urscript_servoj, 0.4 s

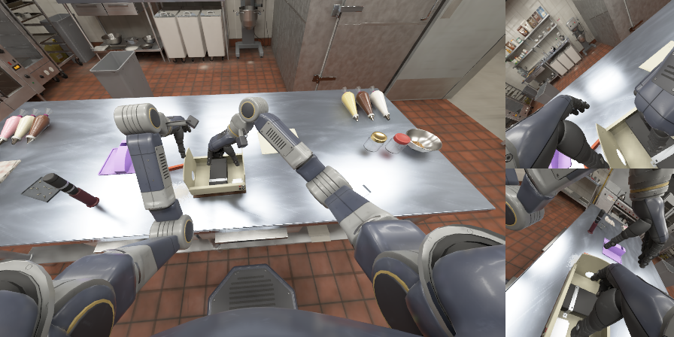R joints 2 57 -44 67 67 -85 -37, 503 78 180, -10 1 -99, 11 99 0, 64, tips 15 -8 124, 15 99 126, 6 44 74, -10 40 66, -22 39 59. L joints -2 39 5 102 -1 -99 -3, 562 204 240, 9 0 -100, -100 1 -9, 96, tips 15 12 123, 21 -106 124, 4 -106 125, -13 -107 122, -28 -104 102. Torso joints 578. Base. Camera 108 -4 670, 59 -4 -80, -7 -100 0
servoj([0.0315, 1.0035, -0.7673, 1.1769, 1.1627, -1.4844, -0.6376]) # right
rq_move(84) # right
set_thumb([0.015, -0.008, 0.124]) # right
set_index([0.015, 0.099, 0.126]) # right
set_middle([0.006, 0.044, 0.074]) # right
set_ring([-0.010, 0.040, 0.066]) # right
set_little([-0.022, 0.039, 0.059]) # right
servoj([-0.0372, 0.6812, 0.0815, 1.7760, -0.0211, -1.7213, -0.0580]) # left
rq_move(0) # left
set_thumb([0.015, 0.012, 0.123]) # left
set_index([0.021, -0.106, 0.124]) # left
set_middle([0.004, -0.106, 0.125]) # left
set_ring([-0.013, -0.107, 0.122]) # left
set_little([-0.028, -0.104, 0.102]) # left
set_torso([0.578])
set_base([0.000, 0.000, 0.0000])

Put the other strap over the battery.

servoj([0.2637, 0.8706, -0.7213, 1.5032, 1.0614, -1.5882, -0.3016]) # right
set_index([0.015, 0.101, 0.125]) # right
set_base([0.000, 0.000, -0.0002])
